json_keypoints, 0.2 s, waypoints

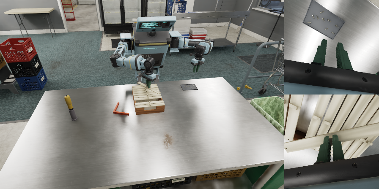R 569 -102 924, 0 -1 -100, -77 -64 1, 7. L 407 370 942, 0 0 -100, -26 97 0, 22. Base. Camera 1688 -308 1681, -79 11 -60, 14 99 0
{"right": {"points": [569.2, -101.2, 1043.8, 579.1, -93.6, 923.7, 558.7, -110.7, 923.9]}, "left": {"points": [406.7, 370.0, 1061.9, 401.5, 390.1, 941.9, 412.4, 349.6, 941.9]}, "base": [0.0, 0.0, 0.000]}

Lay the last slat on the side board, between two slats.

{"right": {"points": [629.3, -106.7, 1037.8, 632.7, -97.8, 917.8, 628.5, -117.8, 917.9]}, "left": {"points": [406.6, 369.1, 1062.2, 400.9, 389.3, 942.2, 411.8, 348.9, 942.2]}, "base": [0.3, -0.4, -0.001]}
